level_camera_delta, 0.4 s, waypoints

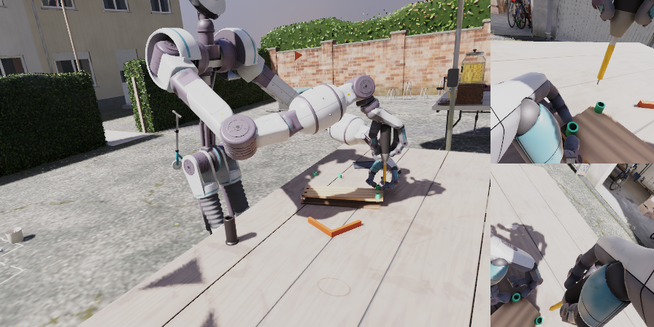R 468 369 1128, -10 99 -1, 98 10 -14, 24, tips 23 36 153, 33 79 153, 7 82 153. L 479 553 1205, -53 75 -39, -61 -2 79, 11, tips 24 -36 133, 26 -81 136, 9 -54 93. Base. Camera 1352, -3 31 95, 99 11 0

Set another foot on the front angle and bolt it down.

R502497510501501499485t500525492i499490497m500486494 L503482504500500500499t500498500i500502500m500500500 B500500500
